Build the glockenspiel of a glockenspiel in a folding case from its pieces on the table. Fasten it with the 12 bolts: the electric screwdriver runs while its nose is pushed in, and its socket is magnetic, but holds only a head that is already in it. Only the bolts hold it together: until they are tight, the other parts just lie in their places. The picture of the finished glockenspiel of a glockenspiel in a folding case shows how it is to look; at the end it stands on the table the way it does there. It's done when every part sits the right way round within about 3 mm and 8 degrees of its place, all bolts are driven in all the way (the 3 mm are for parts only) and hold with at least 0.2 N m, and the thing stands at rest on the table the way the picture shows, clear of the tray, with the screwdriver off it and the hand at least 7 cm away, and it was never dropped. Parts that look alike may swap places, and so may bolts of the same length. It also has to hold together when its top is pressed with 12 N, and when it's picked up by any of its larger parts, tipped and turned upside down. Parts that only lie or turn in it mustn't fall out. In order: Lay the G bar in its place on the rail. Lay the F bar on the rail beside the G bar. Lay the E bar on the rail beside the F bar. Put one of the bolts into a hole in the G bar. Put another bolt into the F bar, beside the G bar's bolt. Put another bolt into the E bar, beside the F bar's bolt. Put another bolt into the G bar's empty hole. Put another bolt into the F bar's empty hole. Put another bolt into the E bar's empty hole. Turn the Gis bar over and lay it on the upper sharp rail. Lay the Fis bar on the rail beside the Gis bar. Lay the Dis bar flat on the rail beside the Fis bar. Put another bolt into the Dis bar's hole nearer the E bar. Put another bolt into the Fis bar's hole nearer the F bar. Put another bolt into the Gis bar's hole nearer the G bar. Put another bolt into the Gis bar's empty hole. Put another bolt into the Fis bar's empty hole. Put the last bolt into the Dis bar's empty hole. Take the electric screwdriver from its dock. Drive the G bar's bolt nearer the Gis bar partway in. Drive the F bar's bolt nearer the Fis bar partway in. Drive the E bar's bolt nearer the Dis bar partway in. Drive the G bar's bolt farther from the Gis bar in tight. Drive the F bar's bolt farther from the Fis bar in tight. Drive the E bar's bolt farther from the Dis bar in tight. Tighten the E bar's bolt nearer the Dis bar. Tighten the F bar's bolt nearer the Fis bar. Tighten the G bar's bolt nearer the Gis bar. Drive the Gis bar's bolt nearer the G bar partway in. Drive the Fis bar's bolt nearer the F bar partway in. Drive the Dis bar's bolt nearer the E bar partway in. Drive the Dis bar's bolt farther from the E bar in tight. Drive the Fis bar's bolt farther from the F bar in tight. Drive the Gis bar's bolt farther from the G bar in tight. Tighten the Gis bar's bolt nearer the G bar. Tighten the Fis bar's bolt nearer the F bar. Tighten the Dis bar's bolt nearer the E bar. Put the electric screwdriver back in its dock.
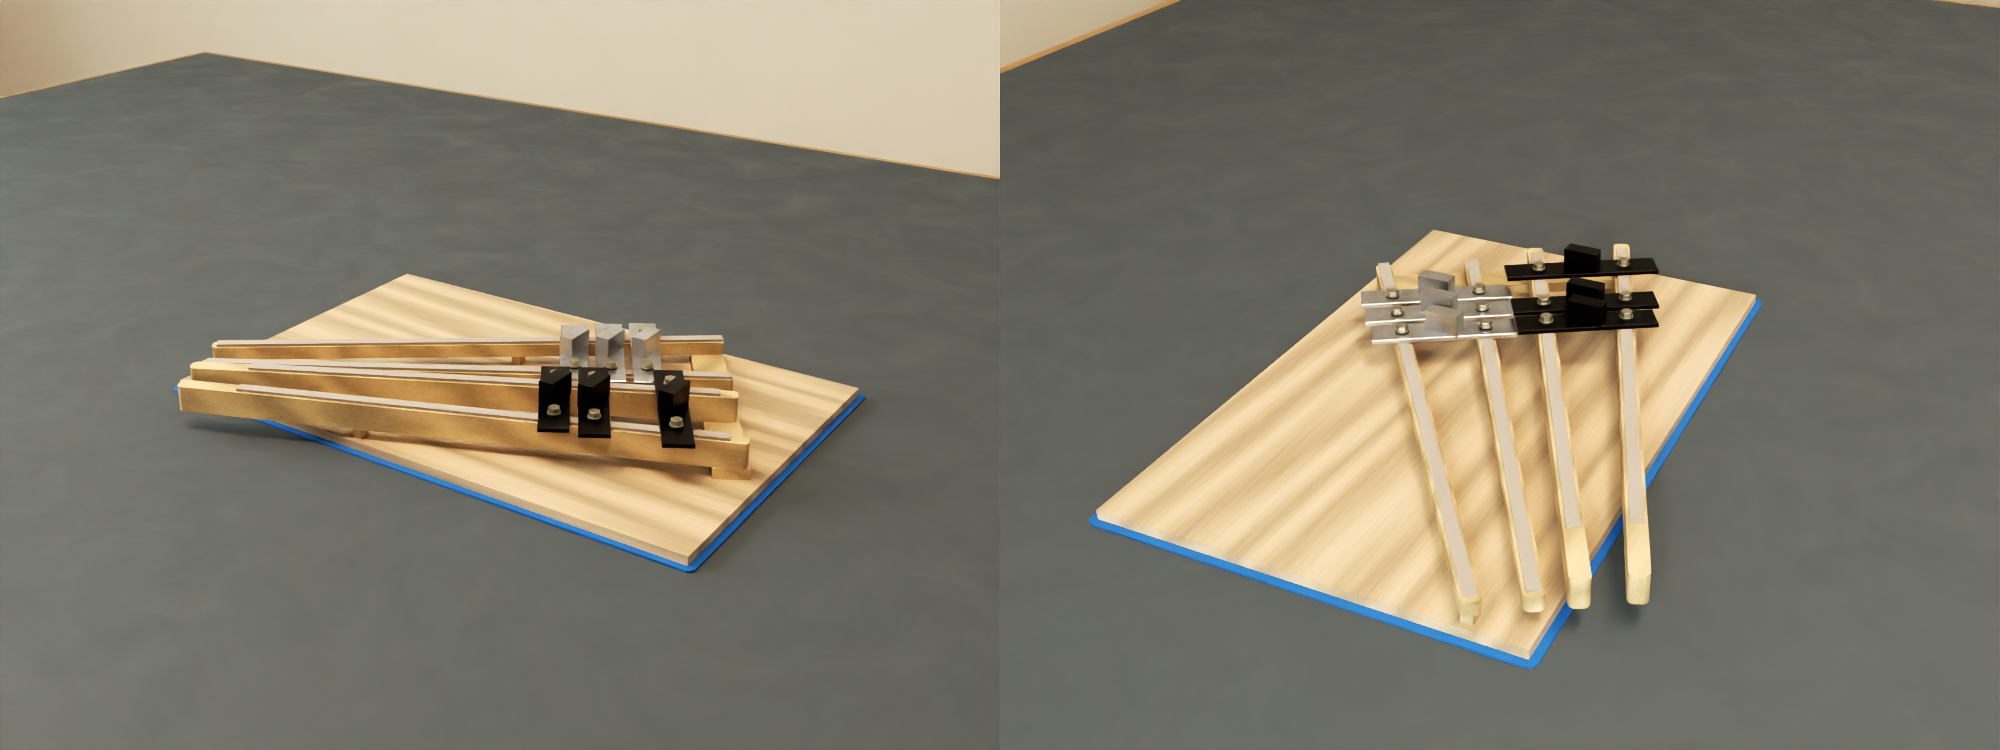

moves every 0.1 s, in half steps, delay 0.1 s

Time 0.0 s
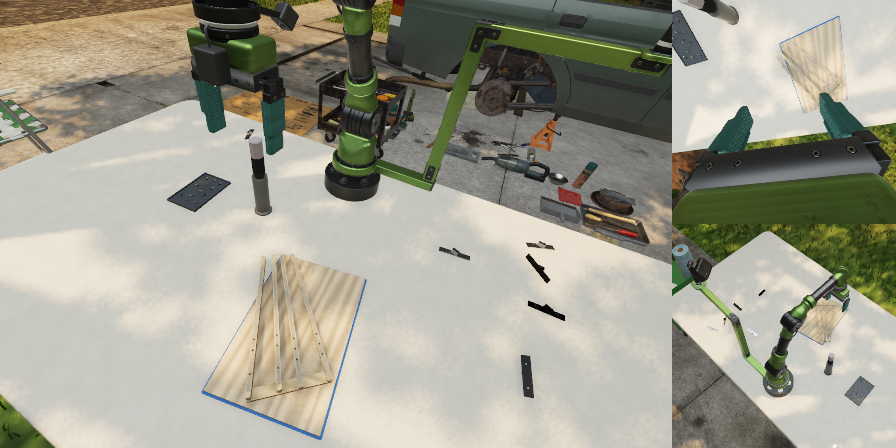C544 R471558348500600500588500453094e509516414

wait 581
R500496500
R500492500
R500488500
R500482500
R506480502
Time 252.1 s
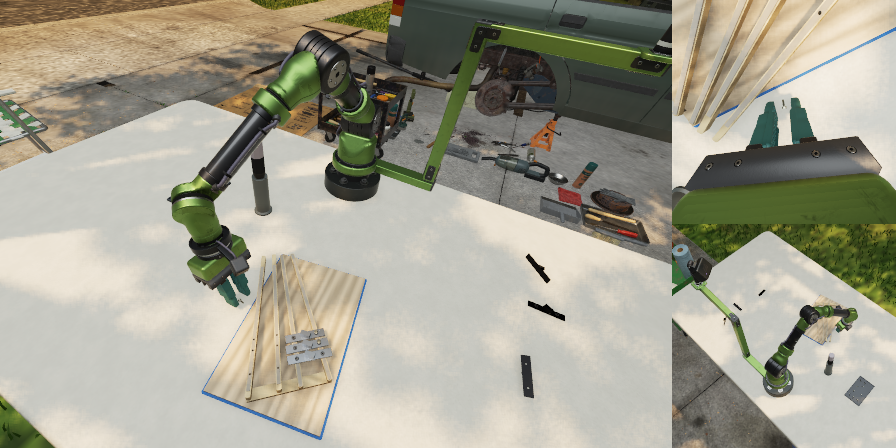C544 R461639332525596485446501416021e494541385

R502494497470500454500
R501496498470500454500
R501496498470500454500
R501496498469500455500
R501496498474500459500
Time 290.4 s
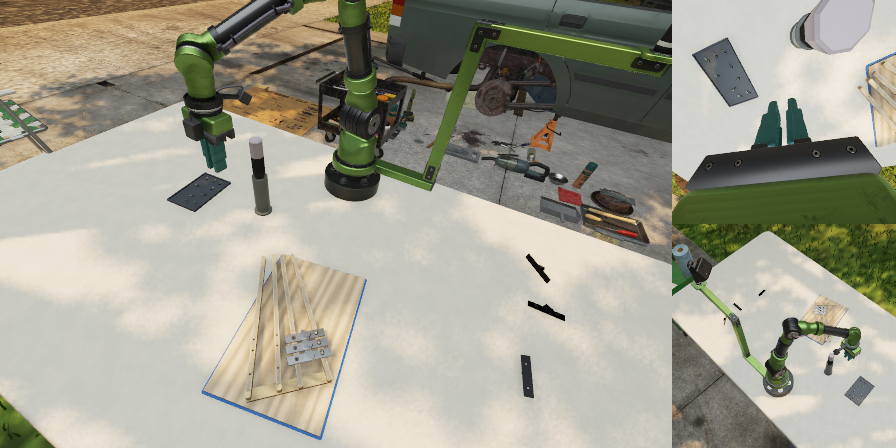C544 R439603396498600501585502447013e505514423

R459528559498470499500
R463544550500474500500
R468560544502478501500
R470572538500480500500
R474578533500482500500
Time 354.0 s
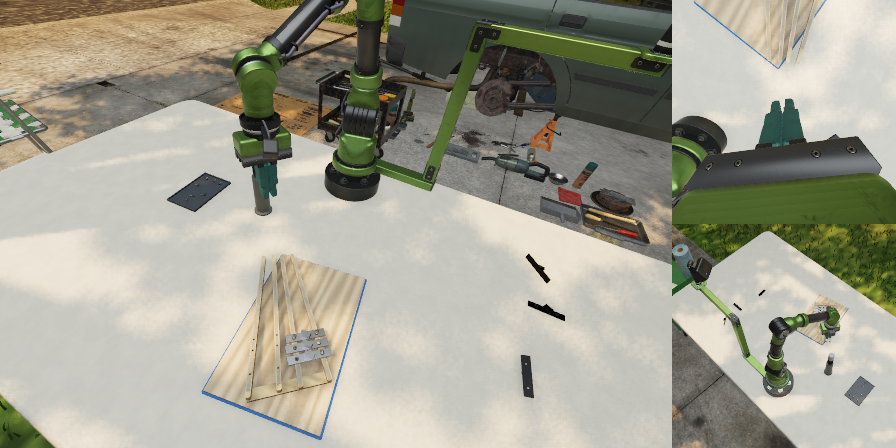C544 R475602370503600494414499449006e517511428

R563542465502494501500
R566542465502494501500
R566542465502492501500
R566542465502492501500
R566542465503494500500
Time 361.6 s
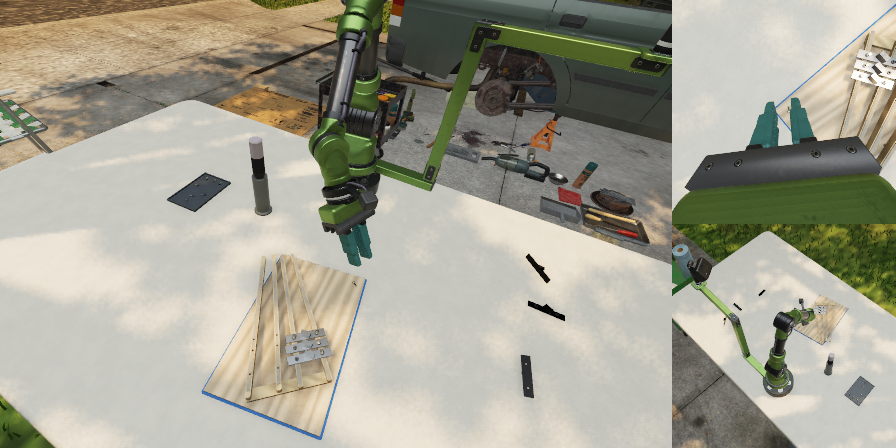C544 R522617344537584460425501433021e516513420

R497428500460500464500
R497434500460500466500
R496450499463498469500
R497474500470498474500
R497510500479500481500
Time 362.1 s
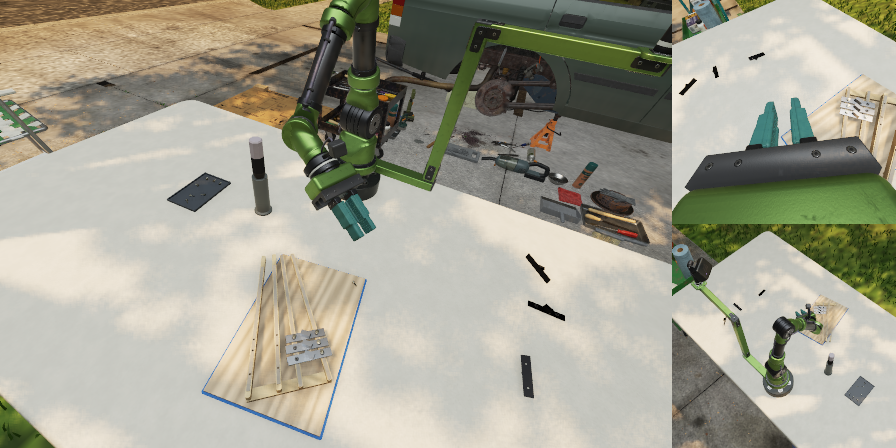C544 R521599344559549435426500433021e513512425

R499546502486500489500e453526440
R500576500492498494500
R503594500
R500602500
R499598502
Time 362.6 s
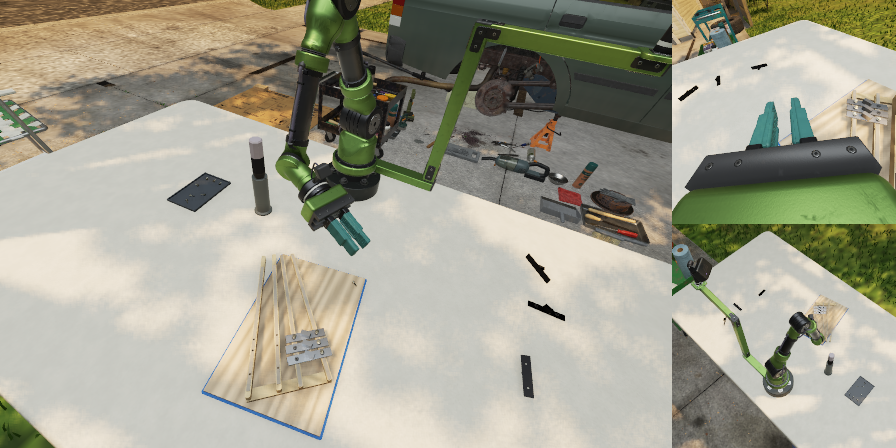C544 R521613344564534431426500432021e499521408

R500586500
R502568501
R502546501
R500526500
R498512499
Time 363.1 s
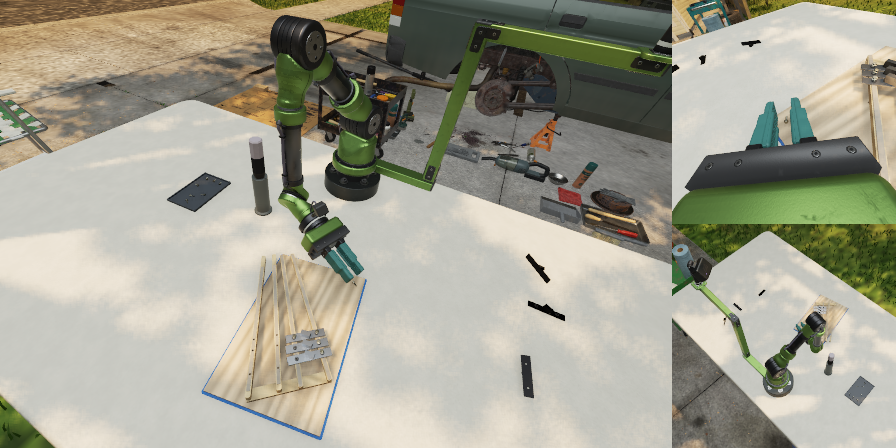C544 R521634344564534431426500432021e486537394

hold
hold
hold
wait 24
R502500501
R502504501
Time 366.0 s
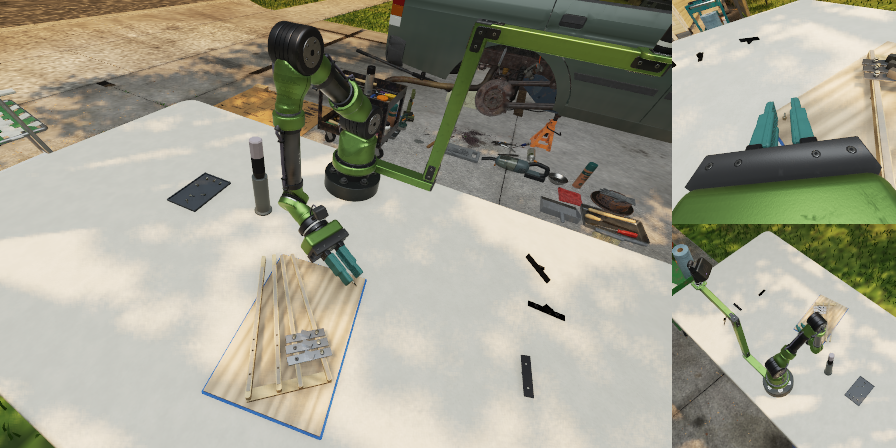C544 R521635344564534431426500432021e485538393

R504506501
R506508499
R503508500
R500508500
hold
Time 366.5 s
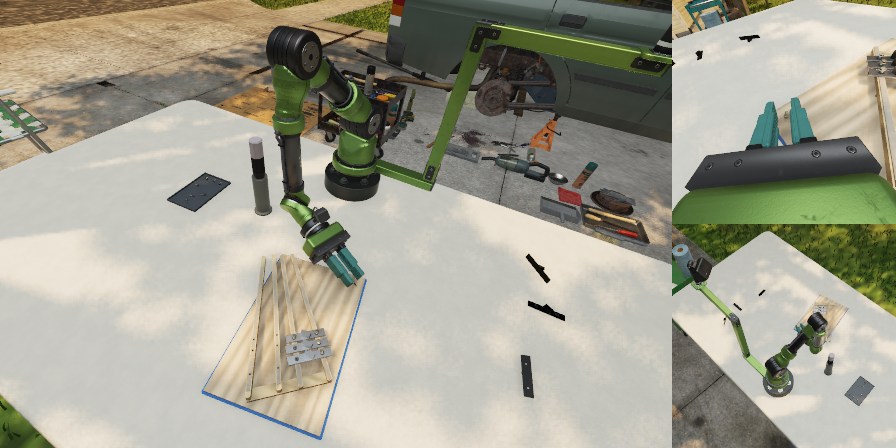C544 R522637344564534431426500432021e485540392

R500502500
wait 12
R500502500502500501479
hold
hold
hold
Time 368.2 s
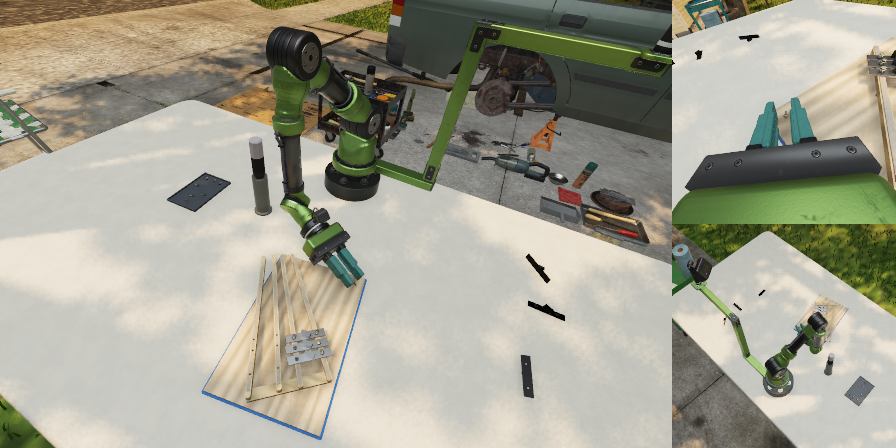C544 R522637344564534431426500432016e485540392

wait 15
R500500500
R500496500
R500490500
R500482500
R500474500
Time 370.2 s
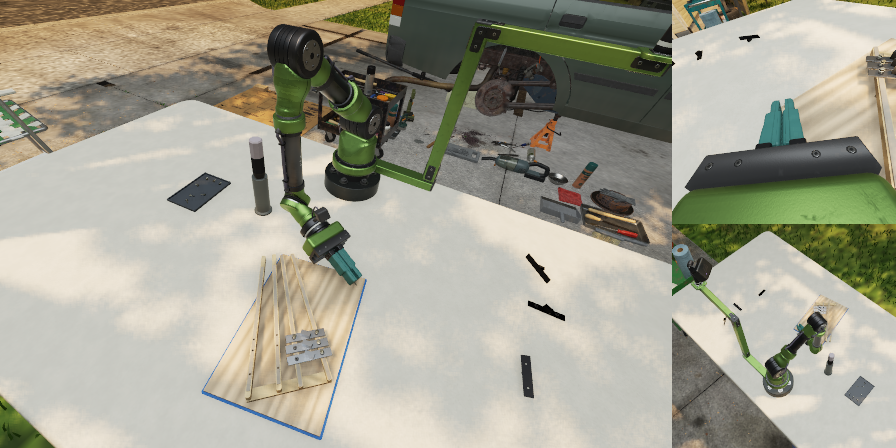C544 R522636344563535431426500432006e486539392

R500466500
R500454500
R501440498
R501426498
R502414501
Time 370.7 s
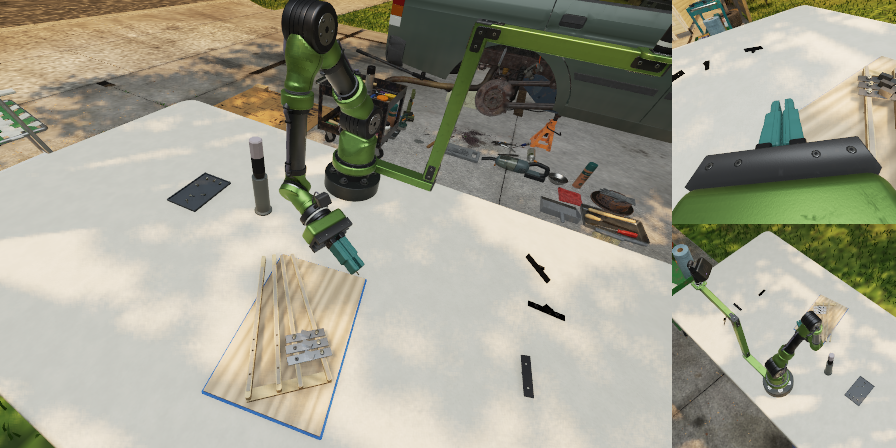C544 R522625344563535431426500432006e492529399

R502408501
R500408500
R497420495506502499500
R493436487510504500500
R486464476522506502500
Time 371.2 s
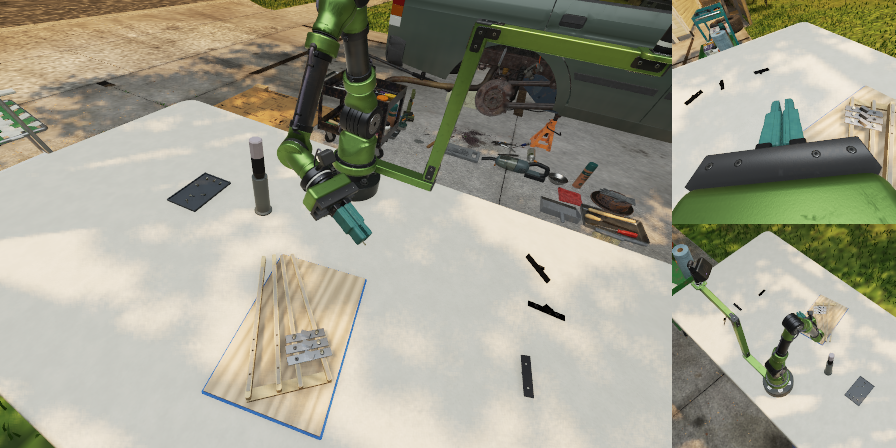C544 R521601344563536431426501433006e508515418

R479492468532508502500
R474516462540512504500
R468534457549516505500
R465542454551520507500
R465544454549522508500
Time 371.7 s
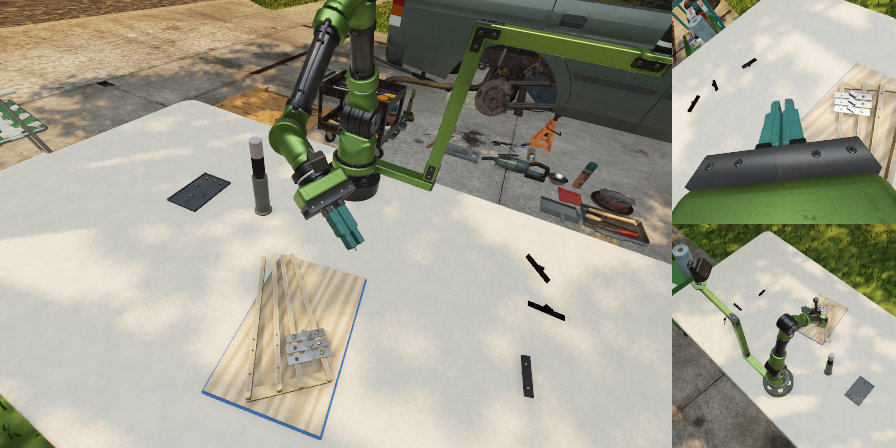C544 R515601335556559442420519443006e511514419

R465542454548524510500
R463542456547526511500
R463542456546528513500
R463540456545528515500
R463538456542528518500
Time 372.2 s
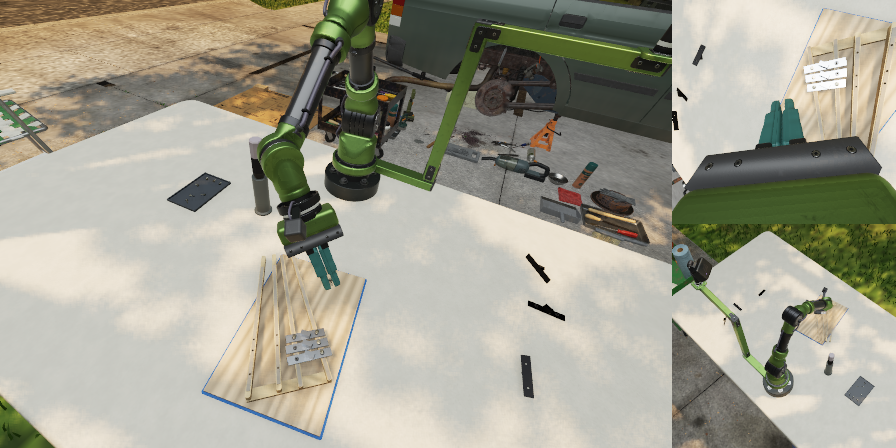C544 R505612323538586464408529473006e511521402

R464538459542530521500
R465538460540530521500
R464536462537530521500
R470534467529526518500
R478532473522520514500
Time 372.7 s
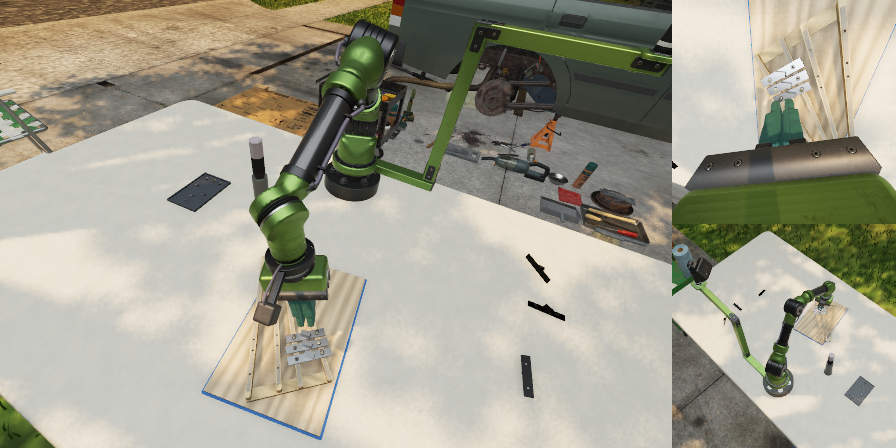C544 R495623311515599494402515509006e516537381

R485526483514512511500
R492522491508506506500
R498516496
R500510497
hold
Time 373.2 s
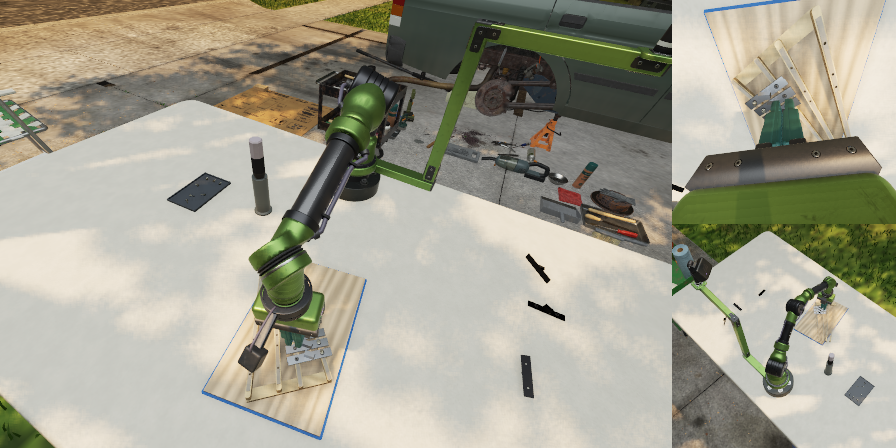C544 R492629307506600505402505521006e517549373

hold
hold
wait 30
R498502496
R497504490
R499508489
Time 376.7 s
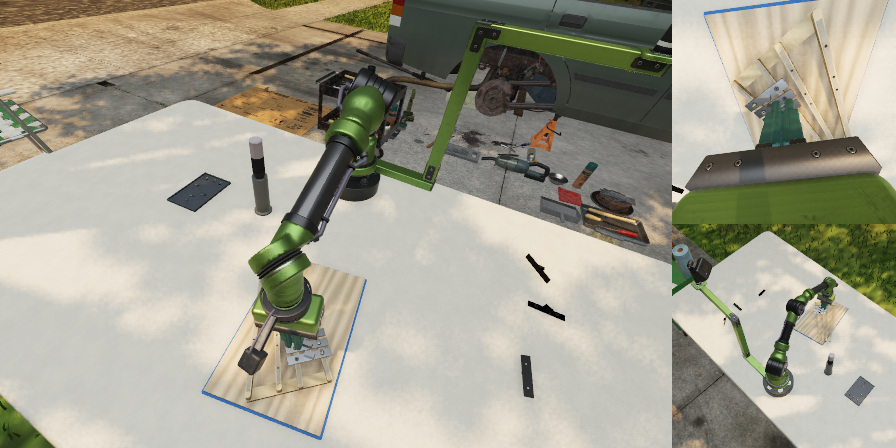C544 R492630306506600505402505521006e517549372

R499510489
R499510492
R498510496
R498510496
R498510499
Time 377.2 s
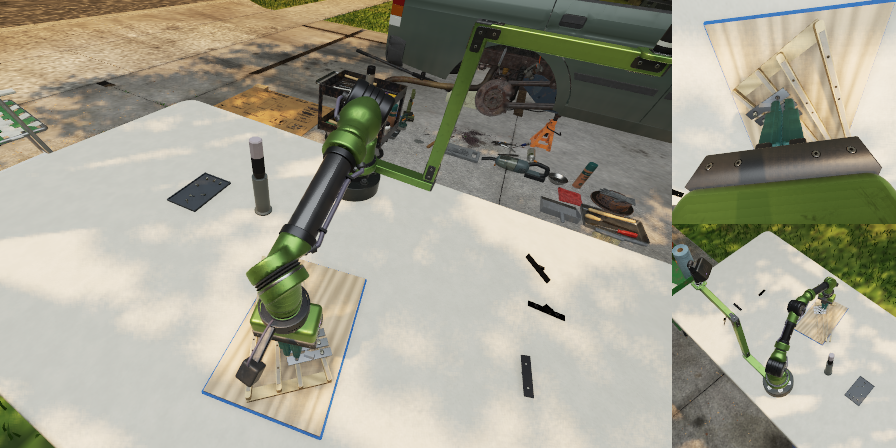C544 R491633304506600505402505521006e516553370

R500508500
R500506500
R500504500
R500504500
hold
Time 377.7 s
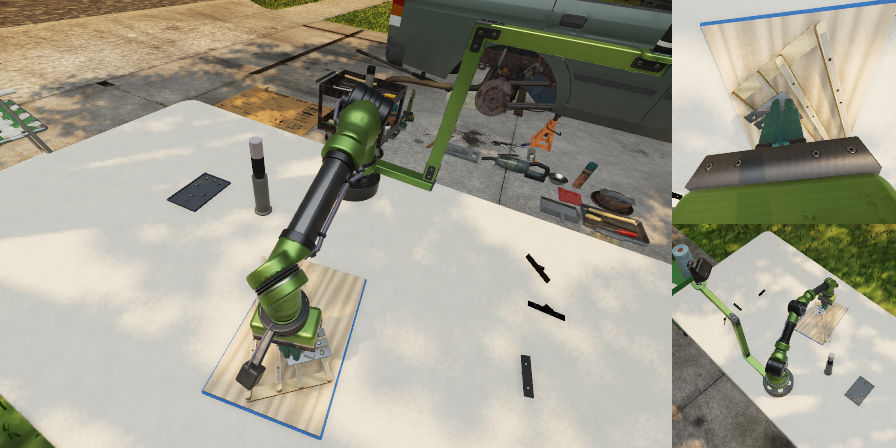C544 R491634304506600505402505521006e516554370

hold
R500500500
hold
Re507504498
hold
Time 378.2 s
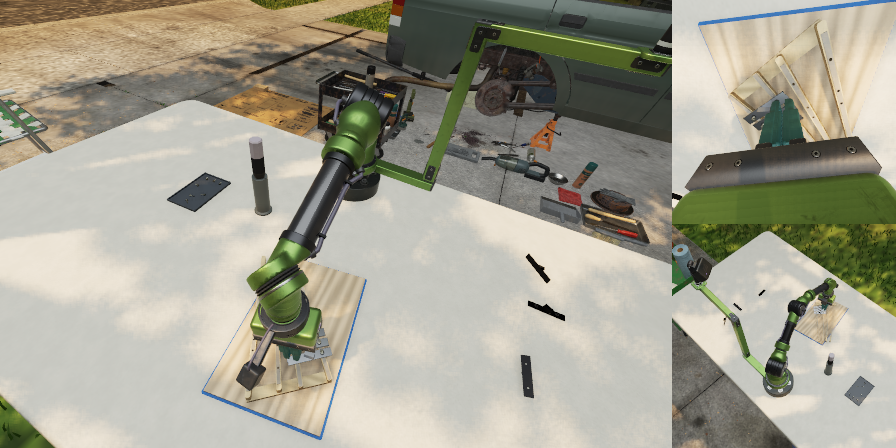C544 R491635304506600505402505521006e516554370

hold
hold
hold
hold
R501502498
R501504498
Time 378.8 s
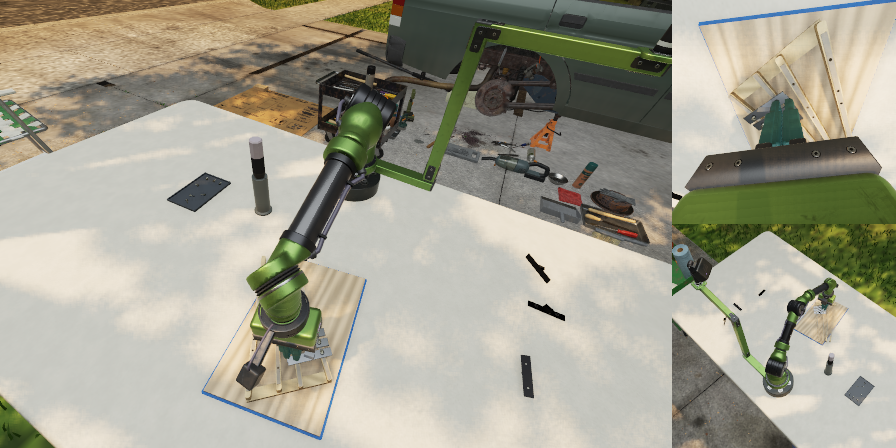C544 R491635304506600505402505521006e517554369

R500504500
R500504500
R500504500
hold
hold
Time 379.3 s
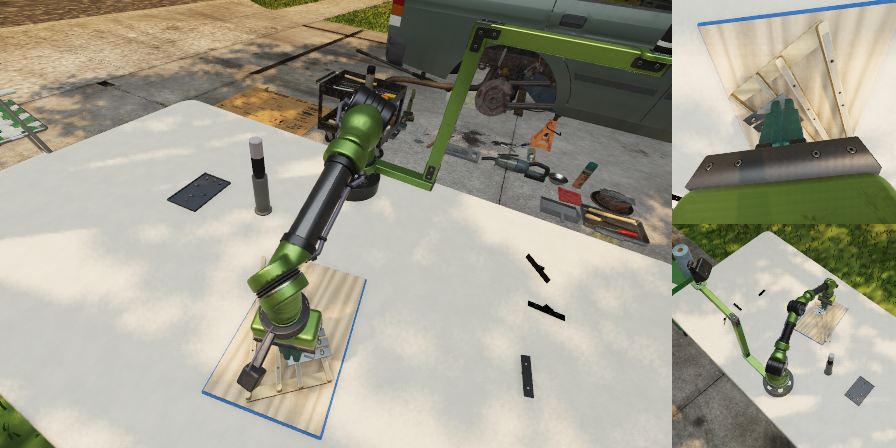C544 R491636304506600505402505521006e517555369

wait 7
R502502501
hold
hold
hold
R500502503
hold
hold
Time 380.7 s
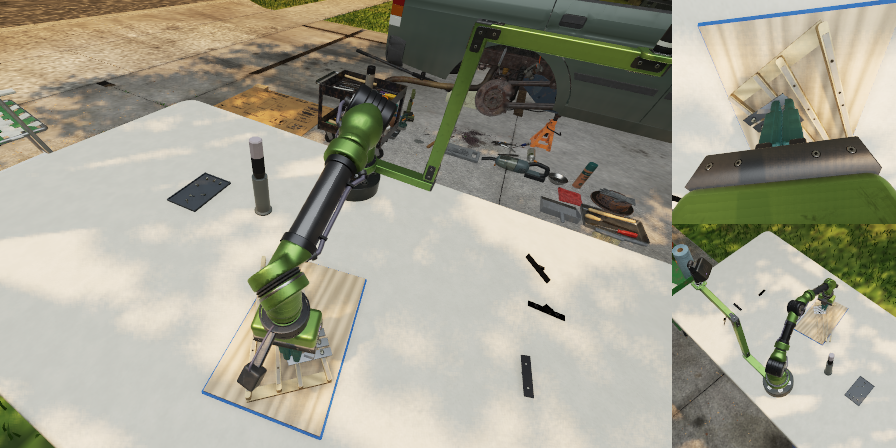C544 R491636304506600504402505521006e517555369

R500502500
hold
R502502501
hold
hold
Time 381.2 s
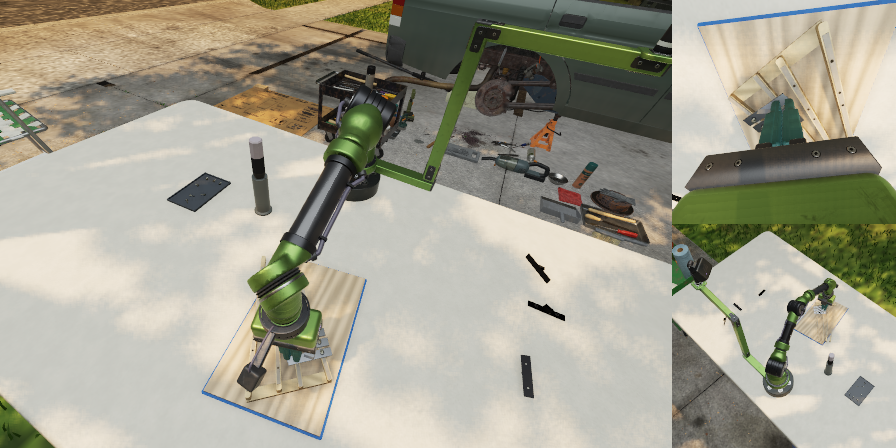C544 R491636304506600505402505521006e517555369

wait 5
Re508506496
hold
hold
hold
R502502501501500498514
R502502501501500498504
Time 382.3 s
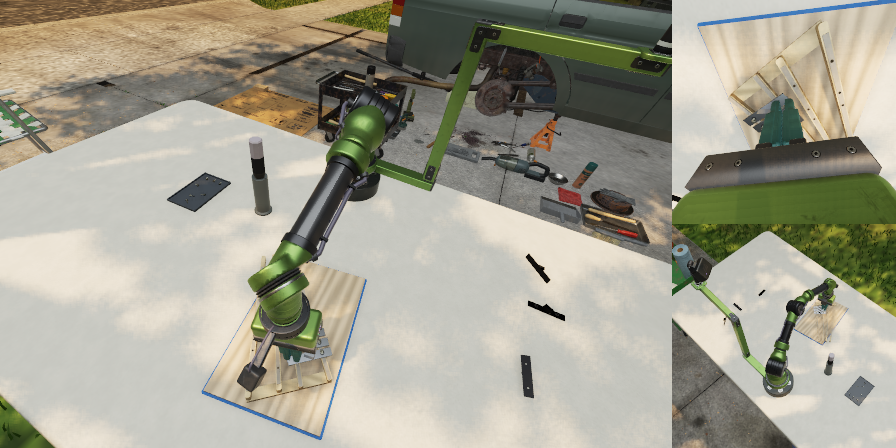C544 R491636304506600505402505521006e518555369

hold
hold
hold
hold
hold
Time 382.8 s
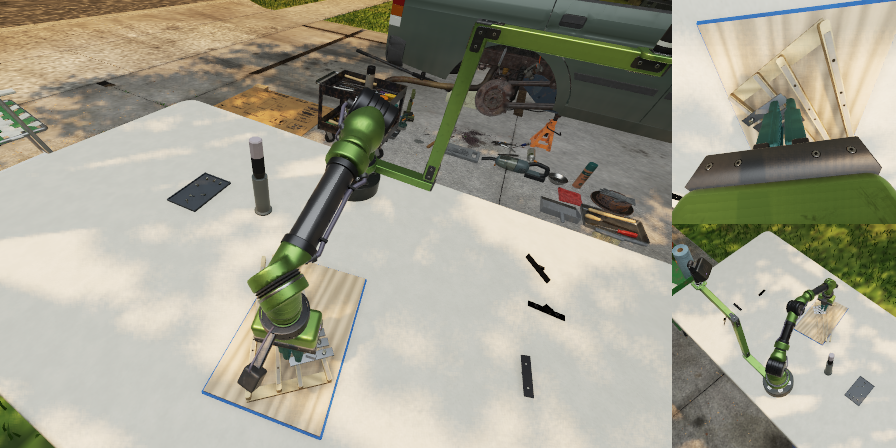C544 R492636304507600505402505521010e518556369

hold
hold
hold
hold
hold
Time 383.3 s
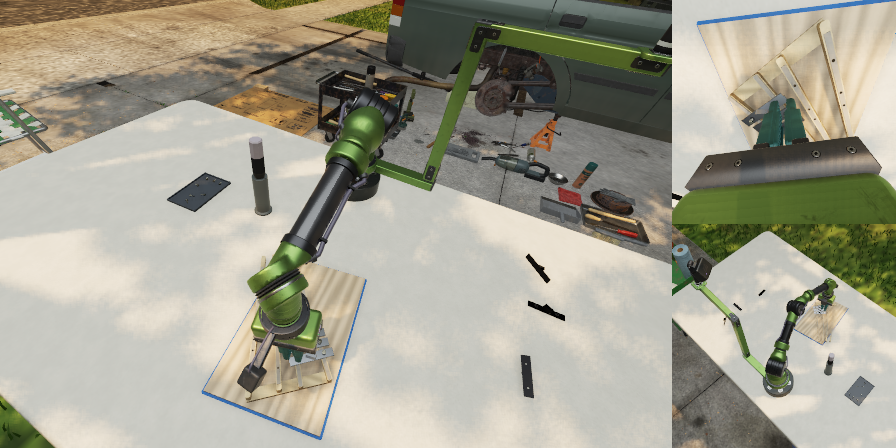C544 R492636304507600505402505521010e518556369

hold
hold
hold
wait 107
R500498500
R500494500
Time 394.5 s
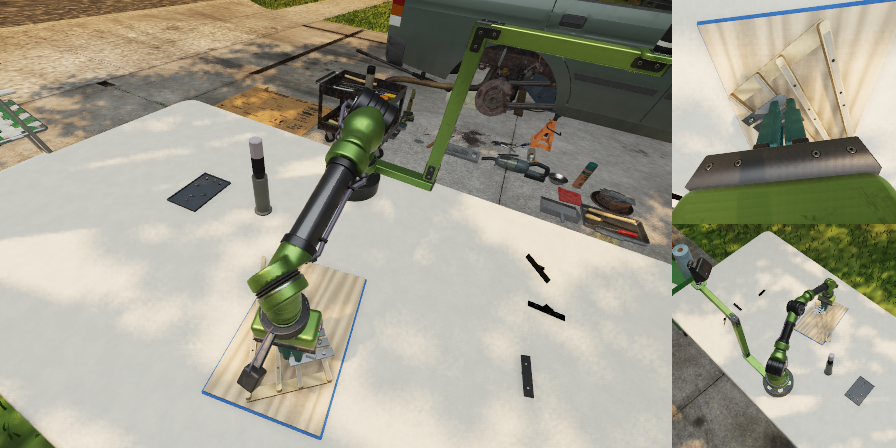C544 R492636304507600505402505521010e518556369

R500488500
R499484502
R498478503500498500500
R494474508500494500503
R485470519499486502500
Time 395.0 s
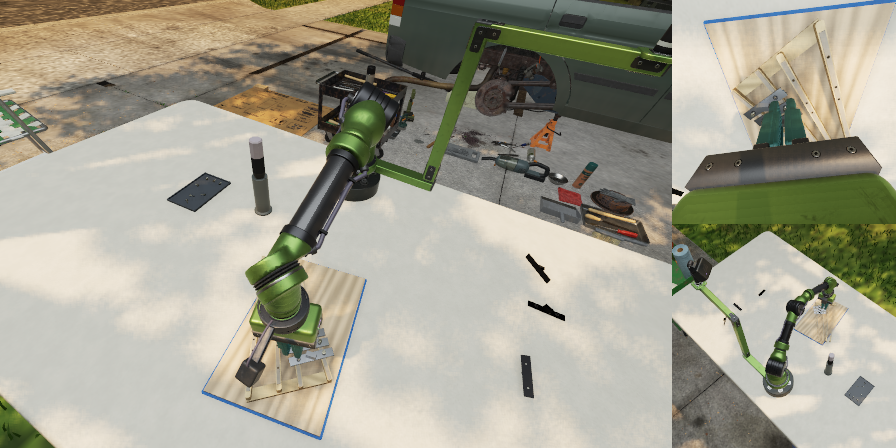C544 R491632304507600505402505520010e518554370

R476468534497476500500
R468466551498466499500
R461466563498456499500
R457470568497448498500
R454474571497446498500
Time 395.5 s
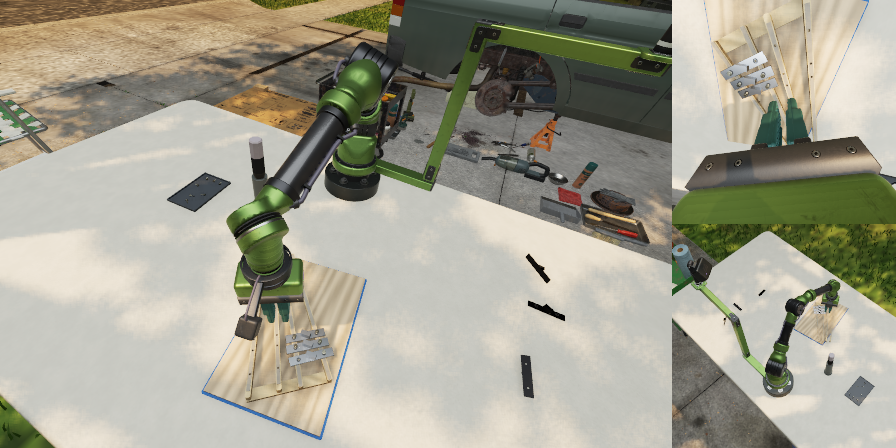C544 R483623317505600505401506489013e516542377

R453478573497444498500
R454480571497442498500
R455484567497440500500
R457486565497440500500
R458486564498440499500
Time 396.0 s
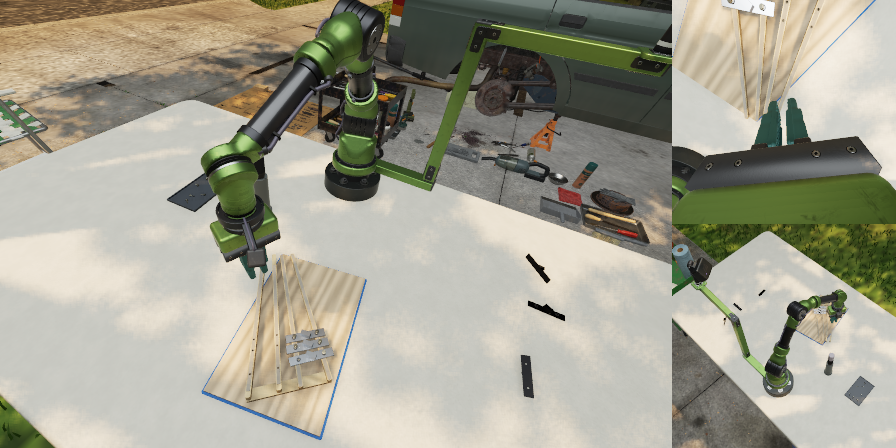C544 R471617336504600504421506439013e510529390

R459484562497440498500
R460484560497440498500
R462486559498440499500
R463486557498440499500
R464486556498440499500
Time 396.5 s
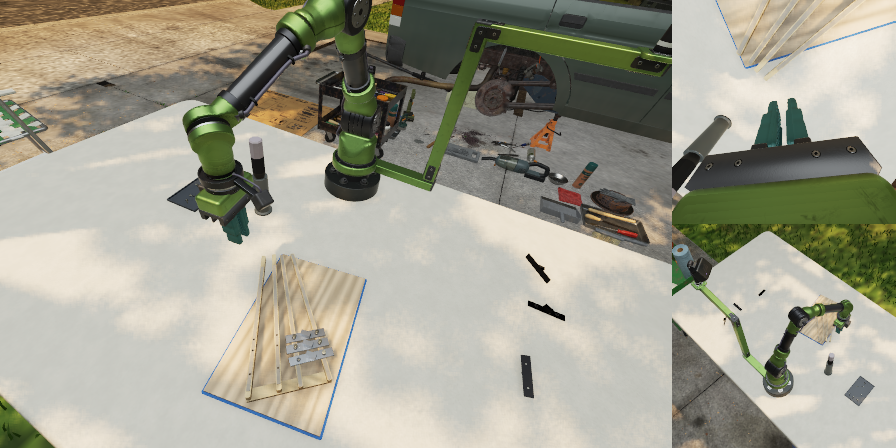C544 R460613353504600503467505406013e505523402

R462486554497440500500
R464486553497440500500
R464486553498440499500
R465486551498440499500
R465488551498440499500
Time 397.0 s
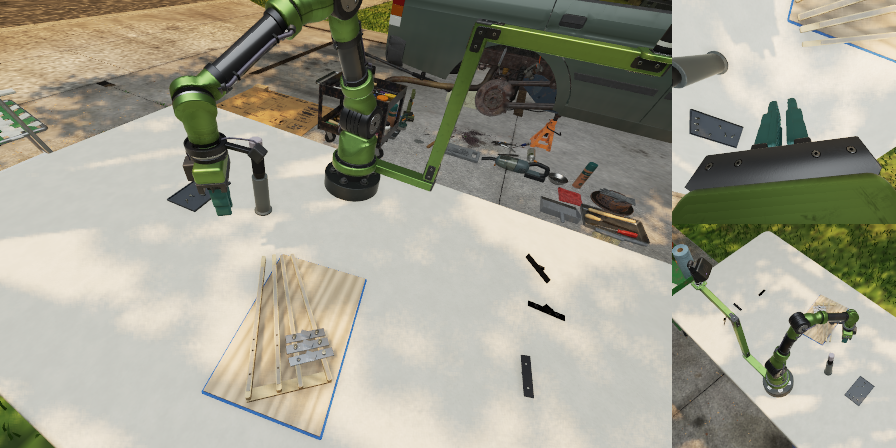C544 R450609368503600503523502403013e501519411

R466488550498440499500
R468488551497440500500
R468486551497440500500
R466486550498440499500
R466488550498440499500
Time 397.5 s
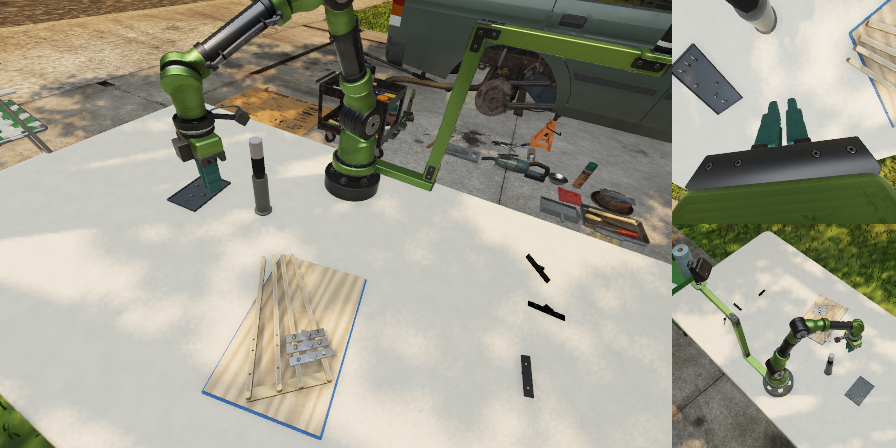C544 R440606382502600502572500430013e499517418

R466490550497440500500
R468492551499438502500
R468502551500438500500
R468512551500440500500
R465526551499440502500
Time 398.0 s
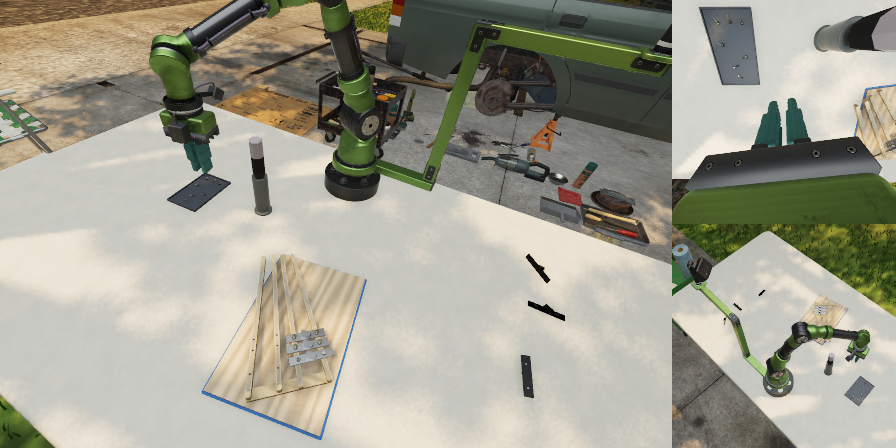C544 R431605396502600501598499480013e496517424

R465538551499440502500
R465548551500440500500
R465554554498440499500
R465558554497440500500
R464558553499440502500
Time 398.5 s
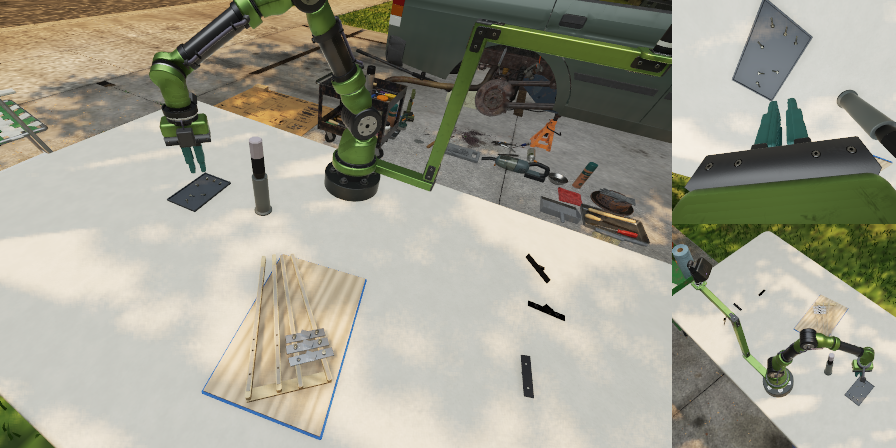C544 R421617410502600500593498536013e487520427

R465558551499444502500
R467556548499448502500
R475548539500460503500
R483538528500472503500e476518501
R490526515499484502500
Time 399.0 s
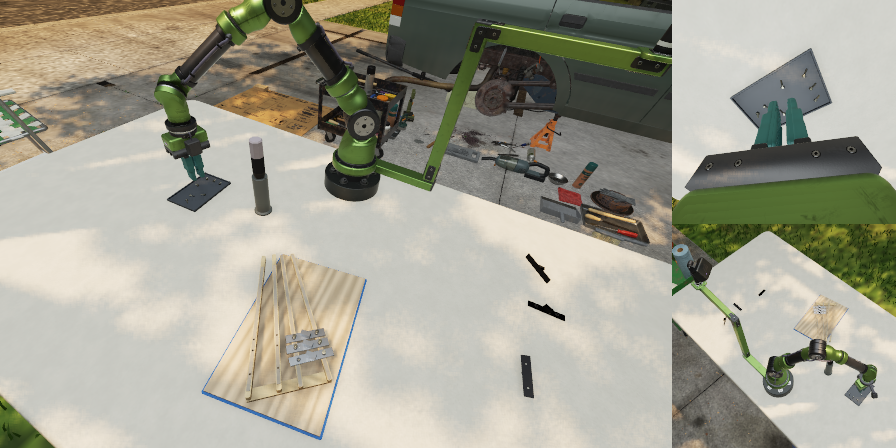C544 R413631422500600500568500574013e475527433

R496514505500494500500
R499506502
R500502500
hold
hold
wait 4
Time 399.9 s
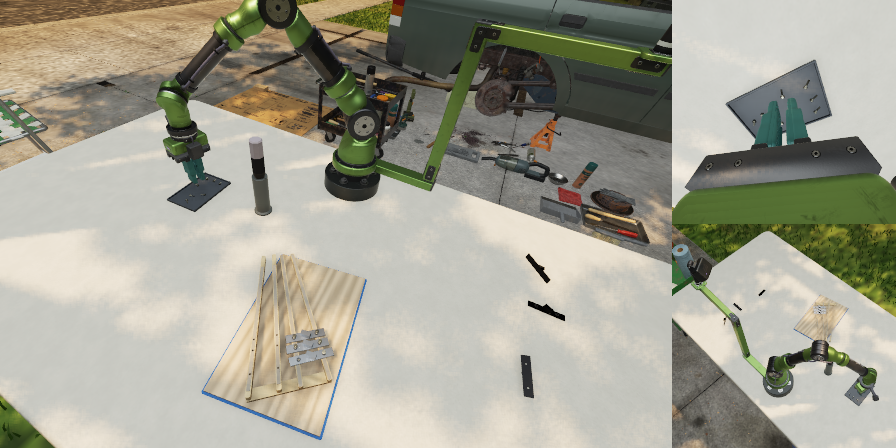C544 R412634424500600500564500577013e473529432

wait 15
R496504502
R493510505
R492516507
R492518507
R493518505
R495518503
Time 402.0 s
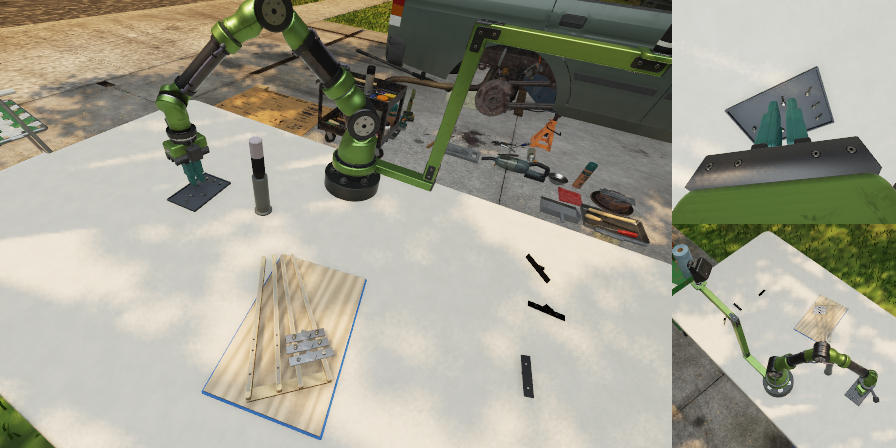C544 R411637425501600500564500577013e471531433

R496518502
R499514502
hold
R500502500500500500487
hold
